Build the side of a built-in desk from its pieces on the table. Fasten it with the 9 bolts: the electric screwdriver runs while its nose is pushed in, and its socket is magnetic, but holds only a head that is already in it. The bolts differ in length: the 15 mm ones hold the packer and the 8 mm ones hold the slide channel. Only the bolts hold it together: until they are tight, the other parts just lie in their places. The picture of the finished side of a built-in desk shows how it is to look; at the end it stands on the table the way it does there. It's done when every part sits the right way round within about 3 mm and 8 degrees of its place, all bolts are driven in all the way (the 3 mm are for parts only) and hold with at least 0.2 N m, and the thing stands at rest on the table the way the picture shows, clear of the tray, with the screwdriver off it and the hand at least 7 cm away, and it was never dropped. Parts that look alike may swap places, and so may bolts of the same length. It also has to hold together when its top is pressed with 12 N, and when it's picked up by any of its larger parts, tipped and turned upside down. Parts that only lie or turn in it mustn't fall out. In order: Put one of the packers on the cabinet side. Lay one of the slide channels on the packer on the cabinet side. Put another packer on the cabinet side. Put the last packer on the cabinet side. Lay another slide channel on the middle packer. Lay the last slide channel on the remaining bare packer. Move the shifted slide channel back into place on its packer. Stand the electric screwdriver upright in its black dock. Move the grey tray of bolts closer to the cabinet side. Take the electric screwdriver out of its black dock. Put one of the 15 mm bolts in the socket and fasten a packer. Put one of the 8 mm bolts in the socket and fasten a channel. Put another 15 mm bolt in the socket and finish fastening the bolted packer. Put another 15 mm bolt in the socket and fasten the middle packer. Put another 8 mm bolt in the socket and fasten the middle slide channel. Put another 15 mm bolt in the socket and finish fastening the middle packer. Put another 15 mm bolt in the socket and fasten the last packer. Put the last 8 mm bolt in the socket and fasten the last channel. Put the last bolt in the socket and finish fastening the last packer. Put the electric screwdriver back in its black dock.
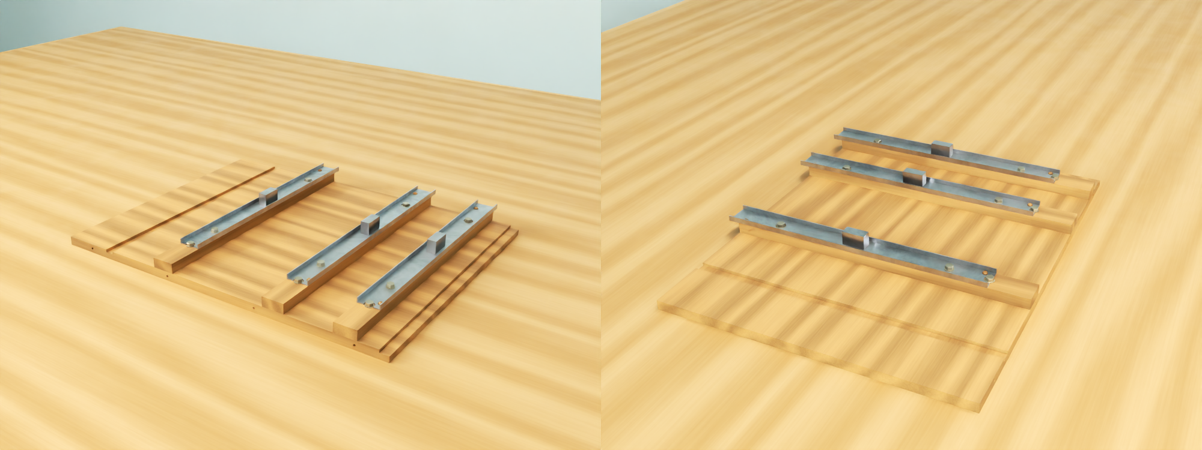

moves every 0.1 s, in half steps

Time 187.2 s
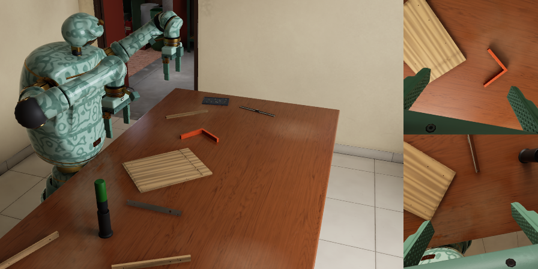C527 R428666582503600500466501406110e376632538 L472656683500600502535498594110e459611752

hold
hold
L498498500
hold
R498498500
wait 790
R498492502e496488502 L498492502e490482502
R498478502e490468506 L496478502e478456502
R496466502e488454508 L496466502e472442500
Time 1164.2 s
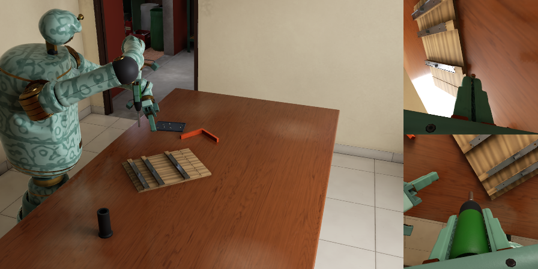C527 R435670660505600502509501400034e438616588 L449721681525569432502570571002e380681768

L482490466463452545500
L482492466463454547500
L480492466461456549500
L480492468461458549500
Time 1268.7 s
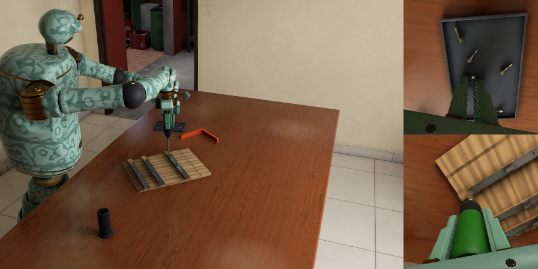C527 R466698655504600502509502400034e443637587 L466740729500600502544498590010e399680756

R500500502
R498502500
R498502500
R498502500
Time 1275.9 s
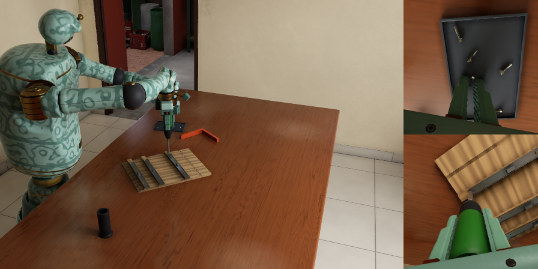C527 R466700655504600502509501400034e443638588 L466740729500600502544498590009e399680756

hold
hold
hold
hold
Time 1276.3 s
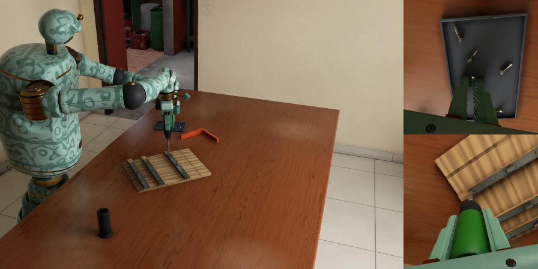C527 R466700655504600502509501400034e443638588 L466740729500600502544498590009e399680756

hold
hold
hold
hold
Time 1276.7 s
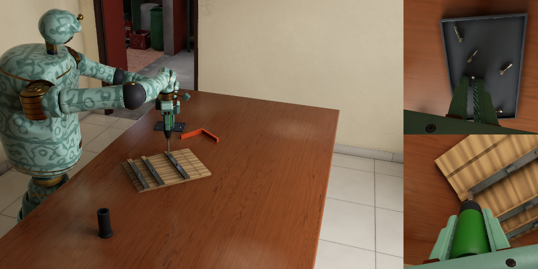C527 R466700655504600502509501400034e443638588 L466740729500600502544498590009e399680756

hold
R500504500
hold
R500504500
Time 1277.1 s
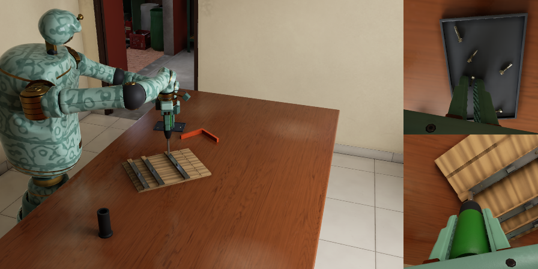C527 R466700655504600502509501400034e443638588 L466740729500600502544498590009e399680756

R500504500
R500506500
hold
hold
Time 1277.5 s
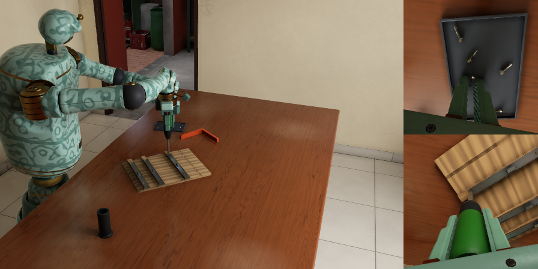C527 R466700655504600502509501400034e443638588 L466740729500600502544498590009e399680756

hold
R500506500
hold
hold
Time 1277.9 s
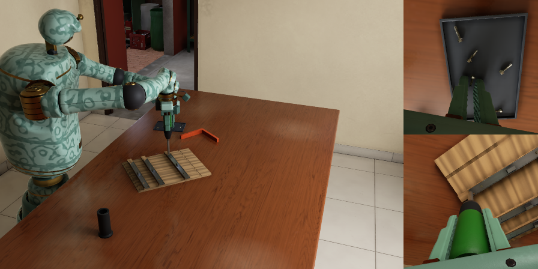C527 R466700655504600502509501400034e443639588 L466740729500600502544498590009e399680756

hold
hold
R500506500
hold
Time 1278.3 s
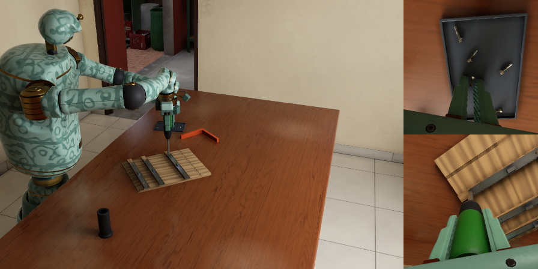C527 R466701655504600502509501400034e443639588 L466740729500600502544498590009e399680756

hold
hold
R500506500
hold
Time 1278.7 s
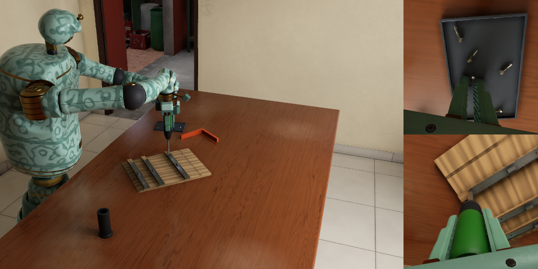C527 R466701655504600502509501400034e443639588 L466740729500600502544498590009e399680756

hold
hold
R500506500
hold
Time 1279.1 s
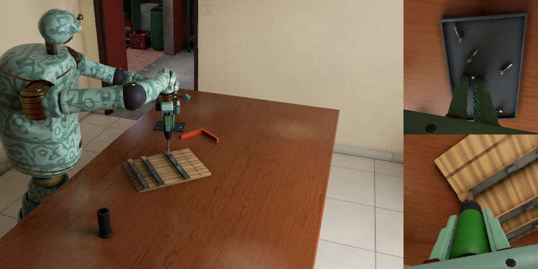C527 R466701655504600502509501400034e443639588 L466740729500600502544498590009e399680756

hold
hold
R500506500
hold
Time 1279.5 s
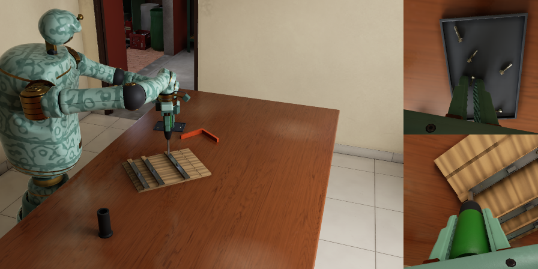C527 R466701655504600502509501400034e443639588 L466740729500600502544498590009e399680756

hold
hold
R500506500
hold
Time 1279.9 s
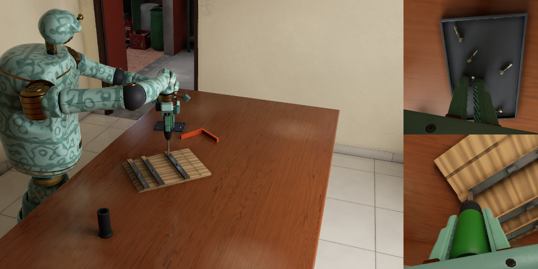C527 R466701655504600502509501400034e443639588 L466740729500600502544498590009e399680756

hold
hold
hold
R500506500
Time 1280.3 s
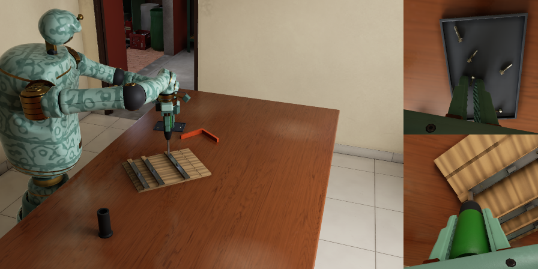C527 R466701655504600502509501400034e443639588 L466740729500600502544498590009e399680756

hold
hold
hold
R500506500
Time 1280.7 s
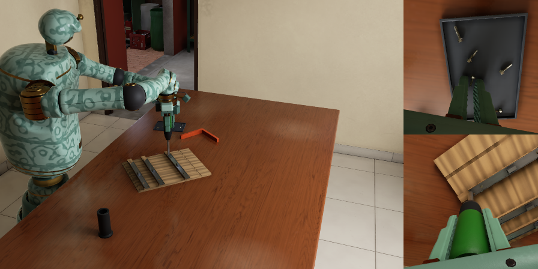C527 R466702655504600502509501400034e443639588 L466740729500600502544498590009e399680756

hold
hold
hold
hold
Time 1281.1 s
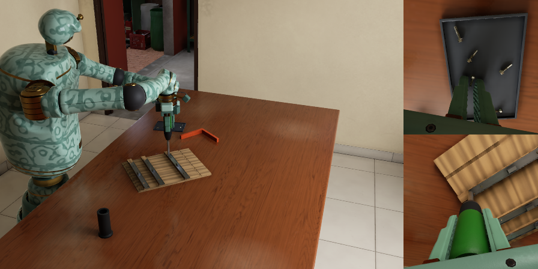C527 R466702655504600502509501400034e443639588 L466740729500600502544498590009e399680756

R500506500
hold
hold
hold
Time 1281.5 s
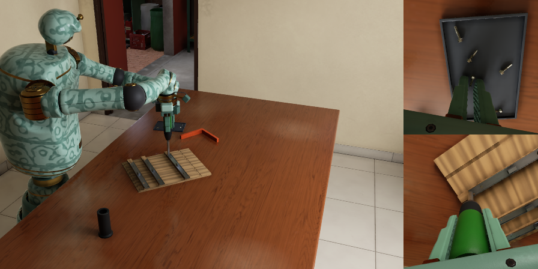C527 R466702655504600502510501401034e443639588 L466740729500600502544498590009e399680756

hold
R500506500
R500502500
R500498500
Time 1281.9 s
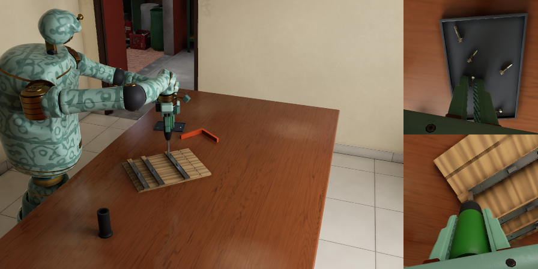C527 R466702655504600502509501400034e443639588 L466740729501600502544498590009e399680756

R500498500
R500504500
R500506500
R500508500
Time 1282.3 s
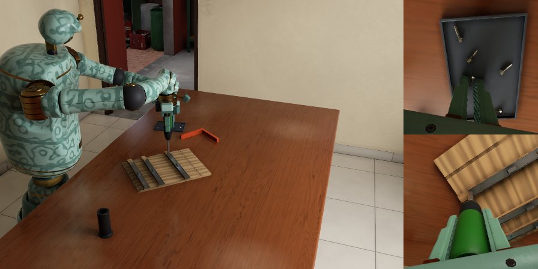C527 R466702655504600502509501400034e443639588 L466740729500600502544498590009e399680756

R500510500
hold
hold
hold
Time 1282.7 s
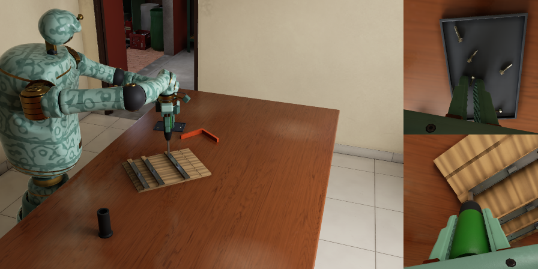C527 R466702655504600502509501400034e443640588 L466740729501600502544498590010e399680756

hold
Re500492500
hold
hold
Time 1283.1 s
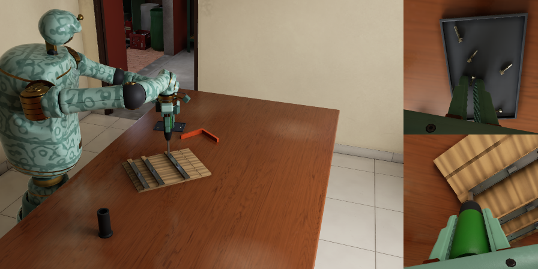C527 R466702655504600502509501400034e443638589 L466740729501600502544498590010e399680757

hold
hold
hold
hold
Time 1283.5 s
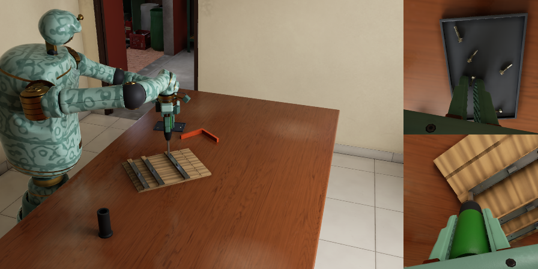C527 R466702655504600502509501400034e443638589 L466740729501600502544498590009e399680757

hold
hold
hold
hold
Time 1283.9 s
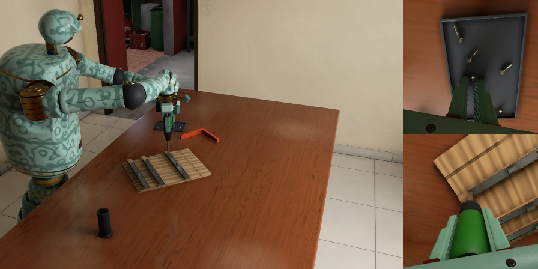C527 R466702655504600502509501400034e443638589 L466740729501600502544498590010e399680756

hold
hold
hold
hold
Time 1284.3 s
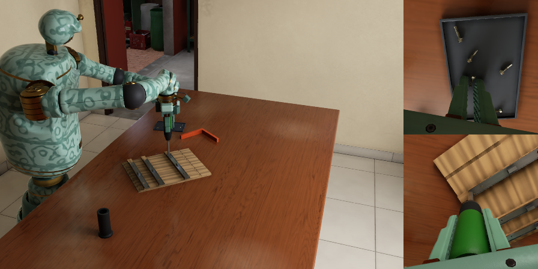C527 R466702655504600502509501400034e443638589 L466740729501600502544498590010e399680757

hold
hold
hold
hold
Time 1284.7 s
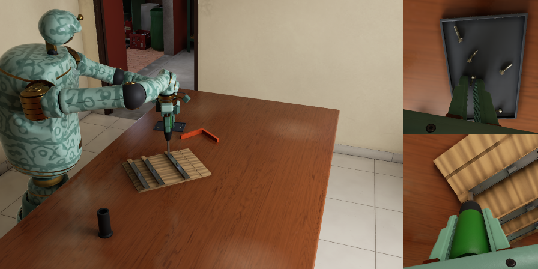C527 R466702655504600502509501400034e443638589 L466740729501600502544498590010e399680757

hold
hold
hold
hold
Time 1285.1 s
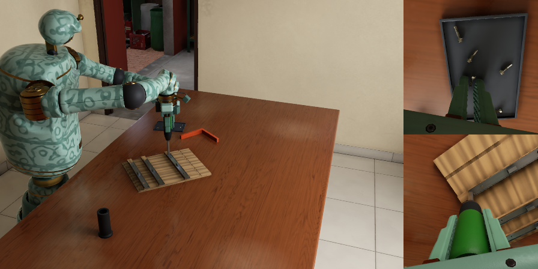C527 R466702655504600502509501400034e443638589 L466740729501600502544498590010e399680757

hold
hold
hold
hold
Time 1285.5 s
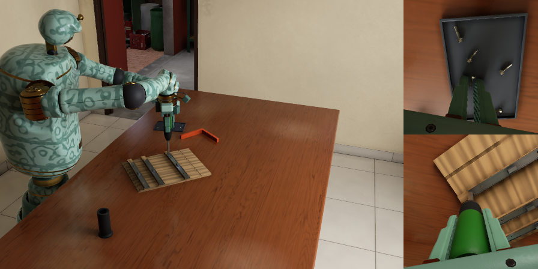C527 R466702655504600502509501400034e443638589 L466740729501600502544498590010e399680757

hold
hold
hold
hold
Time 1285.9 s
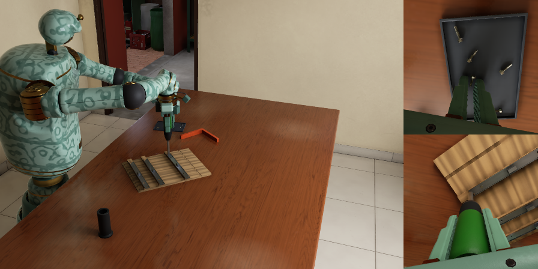C527 R466702655504600502509501400034e443638589 L466740729501600502544498590010e399680757

hold
hold
R500504500 L500500500500502500490
R500498500
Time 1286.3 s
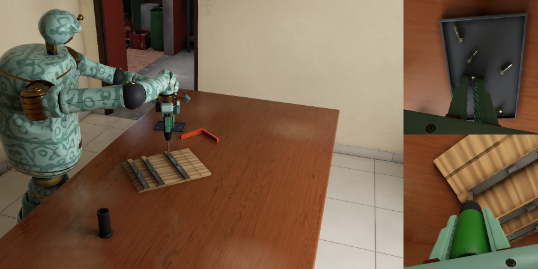C527 R466702655504600502509501400034e443638589 L466740729501600502545498589002e399680757

R498496500500500498500
R494498500500500494500
R488500500500500488500 L498494500
R482502502498502484500 L498476500
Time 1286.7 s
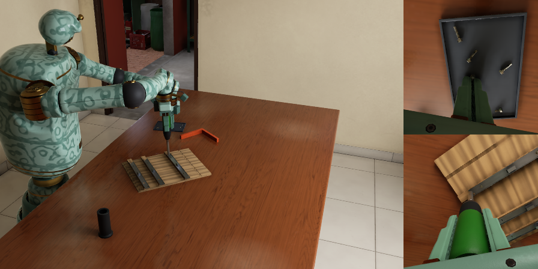C527 R465701655507600501509501400034e443637588 L466740729500600502545498589002e399680757

R478502504496502480500 L496458492496492500500
R476504504496500478500 L490446478486478500500
R474506504496500478500 L485448460476466498500
R474506504496500478500 L479466448468454500500
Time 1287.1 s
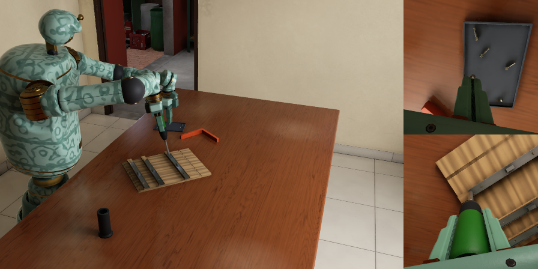C527 R459702656525597499508497400034e442633589 L464730724502600493532506595002e398676760

R474506504496498478500 L475486440464446503500
R476508502496498480500 L475492436460446507500
R478508502496500484500 L475490436460446511500
R484504502498500488500 L473488436460446513500
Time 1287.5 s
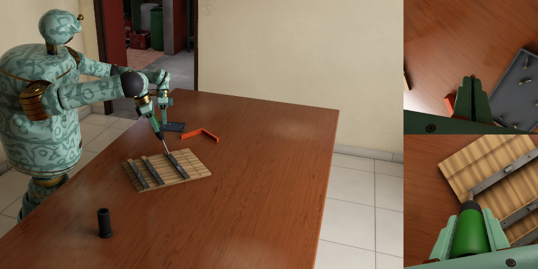C527 R454704657541591497508493401034e441629593 L459727710505595468493532594002e392678764

R488494502498500492500 L473490436458448517500
R492474500 L473490436458450521500
R492452502500500504500 L471490438458452523500
R482438504502500512500 L473488438458454525500e464524499
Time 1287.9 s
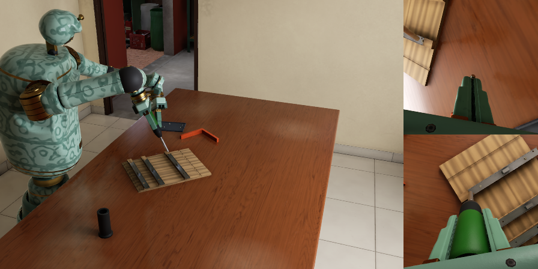C527 R452699657543590496508492401034e440625594 L453725695508582444454553571002e385681766

R470430506504500518500 L473488438456458529500
R460426505504500526500 L473486438456460531500
R454424507504500530500 L475486440455462535500
R454426507506500530500 L475488440455466537500
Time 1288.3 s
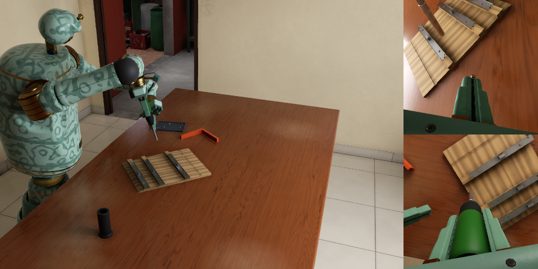C527 R445686658529596498509495400033e438616590 L448721683511566425427557539002e379686765

R458434507504500528500 L473486440455468539500
R464446505504500524500 L471486442455472541500
R470456504504500518500 L473486444455476541500
R478468502502500514500 L473486444457480541500
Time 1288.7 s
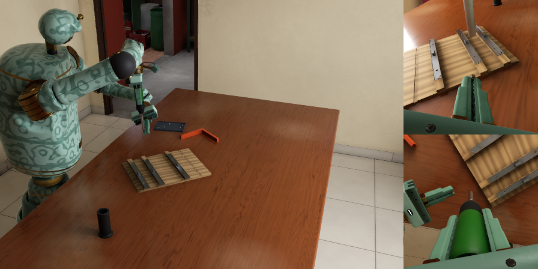C527 R437672659509600501509501400034e436611588 L442717668513538409406534501002e373692762

R486478502502500510500 L475486450461484539500
R492488502 L479488458468488534500
L484490468474492528500
L488492476480496520500
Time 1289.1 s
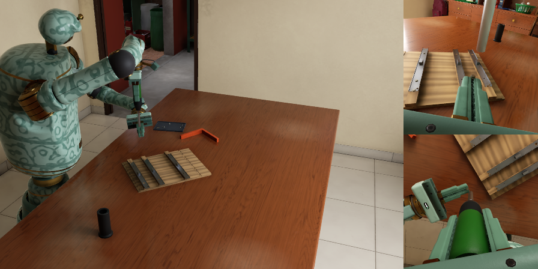C527 R435670660504600502509502400034e436610588 L438714659515519403401507486002e369698758

L492496486488498512500
L496498494
hold
L498500500500500500500
hold
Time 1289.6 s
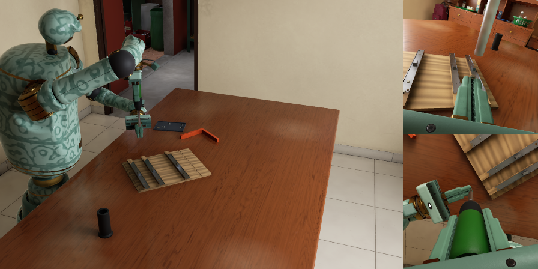C527 R435670660504600502509502400034e436610588 L437713657515514402401500485002e369699756

hold
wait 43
R498502500
R498508500e506512502
R498512500 Le498506496
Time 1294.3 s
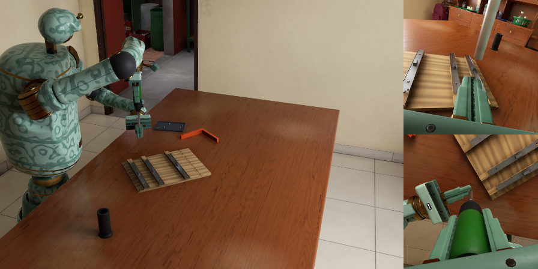C527 R435671660504600502509502400034e436611588 L437713657515514402401501485002e368699756

R498516498
R500518498 L500500498
R500510500
R498508500
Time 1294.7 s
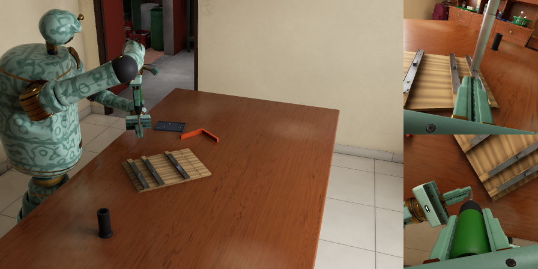C527 R435675660505600502509502400034e437614588 L437713657515514402401501485002e368700756

R498508500
R498508500 L500498500
R498506500
R498502498
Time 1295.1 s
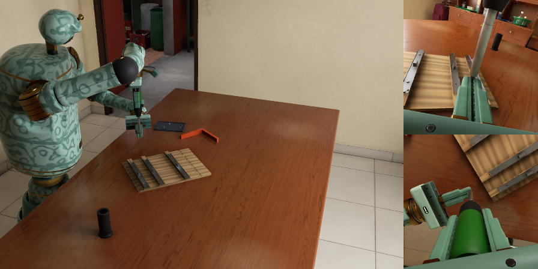C527 R435677660504600502509502400034e438616588 L437713657515514402401501485002e368700756

R498500498
R500502500
R500504500
R500504500
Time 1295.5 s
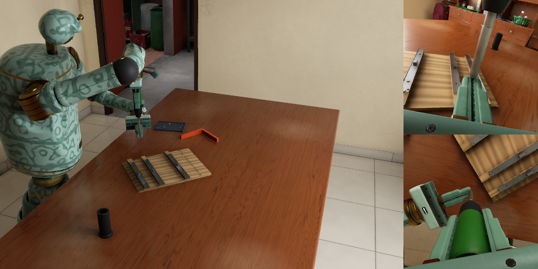C527 R435677660504600502509502400034e438616588 L437713657515515402401500485002e368700756

R498508500
R498512500
R498512500
R500510500
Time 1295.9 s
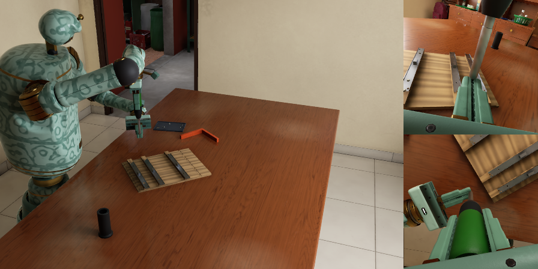C527 R435679660504600502509502400034e438617589 L437714657515515402401501485002e368700756

hold
L498494498494500500500
L498494498490500498500
L500494498488500496500
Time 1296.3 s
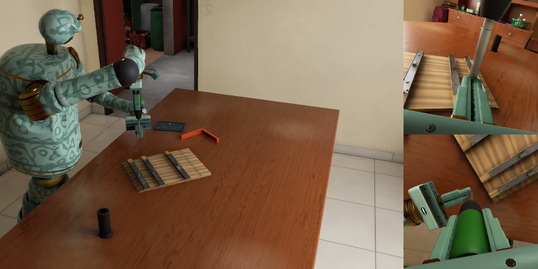C527 R435679660504600502509502400034e438617589 L437713657515511402401501485002e368701755

L500496498486500498500
L498496496484500498500
L498494496486500498500
L498496496488500498500
